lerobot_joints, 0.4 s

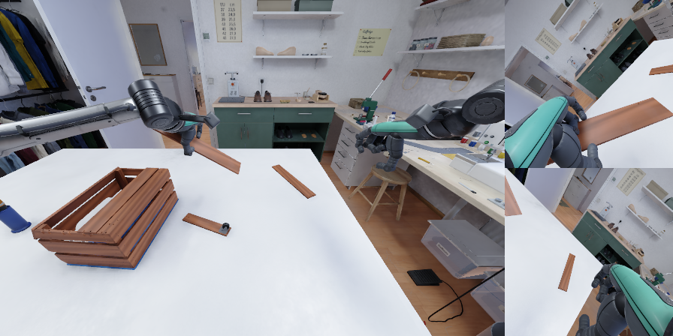R joints 74 74 -43 110 77 -68 18, 556 -307 1053, 16 5 -99, 95 25 17, 32, tips 16 15 108, 15 79 109, 6 44 74, -10 40 66, -21 39 60. L joints 113 50 -91 103 52 -67 53, 640 174 1058, 33 12 -94, -94 12 -31, 28, tips 16 -18 107, 16 -77 108, 7 -45 62, -10 -43 56, -22 -41 51. Torso joints 208. Base. Head 0 23. Camera 169 0 1277, 84 0 -54, 0 -100 0
{"right_j1.pos": 73.8, "right_j2.pos": 74.0, "right_j3.pos": -42.8, "right_j4.pos": 109.7, "right_j5.pos": 76.7, "right_j6.pos": -68.1, "right_j7.pos": 18.1, "right_grip.pos": 33, "right_thumb_x.pos": 15.6, "right_thumb_y.pos": 14.8, "right_thumb_z.pos": 108.2, "right_index_x.pos": 15.5, "right_index_y.pos": 79.1, "right_index_z.pos": 109.4, "right_middle_x.pos": 6.0, "right_middle_y.pos": 43.8, "right_middle_z.pos": 74.2, "right_ring_x.pos": -10.0, "right_ring_y.pos": 40.4, "right_ring_z.pos": 65.8, "right_little_x.pos": -20.7, "right_little_y.pos": 38.7, "right_little_z.pos": 59.8, "left_j1.pos": 112.7, "left_j2.pos": 49.6, "left_j3.pos": -91.4, "left_j4.pos": 103.3, "left_j5.pos": 51.7, "left_j6.pos": -66.6, "left_j7.pos": 53.4, "left_grip.pos": 29, "left_thumb_x.pos": 16.2, "left_thumb_y.pos": -18.4, "left_thumb_z.pos": 106.8, "left_index_x.pos": 16.4, "left_index_y.pos": -77.0, "left_index_z.pos": 108.5, "left_middle_x.pos": 6.6, "left_middle_y.pos": -45.1, "left_middle_z.pos": 62.5, "left_ring_x.pos": -10.0, "left_ring_y.pos": -42.6, "left_ring_z.pos": 56.1, "left_little_x.pos": -21.6, "left_little_y.pos": -41.5, "left_little_z.pos": 51.1, "t1.pos": 207.6, "forward.pos": 0.0, "left.pos": 0.0, "turn_left.pos": 0.0, "pan.pos": 0.0, "tilt.pos": 22.9}

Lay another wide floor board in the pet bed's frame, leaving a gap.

{"right_j1.pos": 73.9, "right_j2.pos": 74.0, "right_j3.pos": -42.8, "right_j4.pos": 109.7, "right_j5.pos": 76.7, "right_j6.pos": -68.3, "right_j7.pos": 18.0, "right_grip.pos": 33, "right_thumb_x.pos": 15.5, "right_thumb_y.pos": 14.8, "right_thumb_z.pos": 108.2, "right_index_x.pos": 15.3, "right_index_y.pos": 79.0, "right_index_z.pos": 109.4, "right_middle_x.pos": 6.0, "right_middle_y.pos": 43.9, "right_middle_z.pos": 73.7, "right_ring_x.pos": -10.1, "right_ring_y.pos": 40.6, "right_ring_z.pos": 65.0, "right_little_x.pos": -20.6, "right_little_y.pos": 38.7, "right_little_z.pos": 59.8, "left_j1.pos": 109.0, "left_j2.pos": 57.8, "left_j3.pos": -89.5, "left_j4.pos": 104.5, "left_j5.pos": 46.1, "left_j6.pos": -71.1, "left_j7.pos": 72.2, "left_grip.pos": 13, "left_thumb_x.pos": 16.1, "left_thumb_y.pos": -24.4, "left_thumb_z.pos": 105.2, "left_index_x.pos": 17.1, "left_index_y.pos": -70.7, "left_index_z.pos": 105.9, "left_middle_x.pos": 6.6, "left_middle_y.pos": -45.1, "left_middle_z.pos": 62.4, "left_ring_x.pos": -10.4, "left_ring_y.pos": -42.1, "left_ring_z.pos": 56.5, "left_little_x.pos": -21.3, "left_little_y.pos": -41.5, "left_little_z.pos": 51.2, "t1.pos": 206.9, "forward.pos": 0.1, "left.pos": -0.2, "turn_left.pos": 0.0, "pan.pos": 0.0, "tilt.pos": 22.9}
